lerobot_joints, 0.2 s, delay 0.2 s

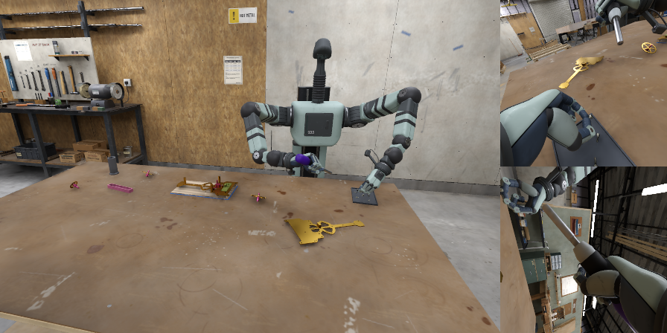R joints 110 29 22 86 -61 5 -102, 634 -79 164, 76 48 -44, -2 70 72, 0, tips 30 55 85, 17 30 59, 5 30 59, -7 26 55. L joints 125 29 15 104 -17 -9 -25, 516 115 42, -22 -50 -84, -93 37 3, 0, tips 15 -33 90, 16 -43 92, 6 -38 53, -8 -36 47. Torso joints 606. Base. Camera 1568 -277 526, -94 -6 -34, -6 100 0
{"right_j1.pos": 109.9, "right_j2.pos": 29.3, "right_j3.pos": 21.7, "right_j4.pos": 86.1, "right_j5.pos": -60.6, "right_j6.pos": 5.2, "right_j7.pos": -102.4, "right_grip.pos": 0, "right_thumb_x.pos": 30.0, "right_thumb_y.pos": 55.0, "right_thumb_z.pos": 85.4, "right_index_x.pos": 16.7, "right_index_y.pos": 30.4, "right_index_z.pos": 59.4, "right_middle_x.pos": 4.5, "right_middle_y.pos": 29.7, "right_middle_z.pos": 58.6, "right_ring_x.pos": -7.4, "right_ring_y.pos": 26.3, "right_ring_z.pos": 55.4, "left_j1.pos": 125.1, "left_j2.pos": 29.3, "left_j3.pos": 14.9, "left_j4.pos": 103.7, "left_j5.pos": -16.8, "left_j6.pos": -9.1, "left_j7.pos": -24.5, "left_grip.pos": 0, "left_thumb_x.pos": 14.8, "left_thumb_y.pos": -32.7, "left_thumb_z.pos": 90.1, "left_index_x.pos": 15.9, "left_index_y.pos": -43.1, "left_index_z.pos": 91.7, "left_middle_x.pos": 5.7, "left_middle_y.pos": -37.6, "left_middle_z.pos": 52.9, "left_ring_x.pos": -8.2, "left_ring_y.pos": -36.2, "left_ring_z.pos": 46.5, "t1.pos": 606.3, "forward.pos": 0.0, "left.pos": 0.0, "turn_left.pos": 0.0}

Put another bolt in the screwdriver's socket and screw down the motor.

{"right_j1.pos": 108.5, "right_j2.pos": 26.5, "right_j3.pos": 22.9, "right_j4.pos": 86.6, "right_j5.pos": -59.8, "right_j6.pos": 8.3, "right_j7.pos": -103.6, "right_grip.pos": 0, "right_thumb_x.pos": 28.3, "right_thumb_y.pos": 61.5, "right_thumb_z.pos": 81.3, "right_index_x.pos": 18.4, "right_index_y.pos": 37.3, "right_index_z.pos": 45.4, "right_middle_x.pos": 4.7, "right_middle_y.pos": 36.7, "right_middle_z.pos": 45.6, "right_ring_x.pos": -7.7, "right_ring_y.pos": 36.3, "right_ring_z.pos": 39.4, "left_j1.pos": 127.0, "left_j2.pos": 31.2, "left_j3.pos": 15.7, "left_j4.pos": 108.5, "left_j5.pos": -13.5, "left_j6.pos": -3.3, "left_j7.pos": -14.9, "left_grip.pos": 0, "left_thumb_x.pos": 16.8, "left_thumb_y.pos": -44.5, "left_thumb_z.pos": 82.9, "left_index_x.pos": 18.9, "left_index_y.pos": -31.4, "left_index_z.pos": 83.4, "left_middle_x.pos": 5.7, "left_middle_y.pos": -37.3, "left_middle_z.pos": 53.3, "left_ring_x.pos": -8.2, "left_ring_y.pos": -35.4, "left_ring_z.pos": 47.2, "t1.pos": 606.5, "forward.pos": 0.1, "left.pos": 0.0, "turn_left.pos": 0.0}
